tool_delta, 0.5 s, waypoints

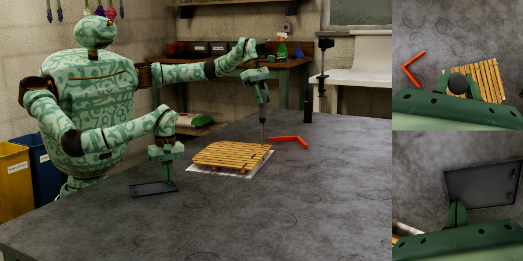R -116 538 1362, -1 100 0, -93 0 -36, 2. L 240 334 1611, 28 91 -32, -75 0 -66, 34. Base. Camera 1314, -1 26 96, 100 4 0

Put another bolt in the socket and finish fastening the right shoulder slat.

R499498462503498512498 L500500499500500500490
